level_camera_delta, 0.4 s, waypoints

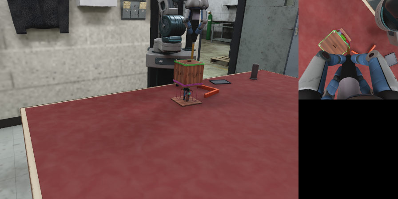R 214 76 1124, -1 100 -4, 87 3 49, 25, tips 0 -20 156, 22 0 157, 0 24 157, -22 0 156. Base. Camera 1169, 1 36 93, 100 -2 0

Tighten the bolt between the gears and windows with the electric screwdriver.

R503512508493500503485t500525485i463500474m500460473r537500475 B500500500
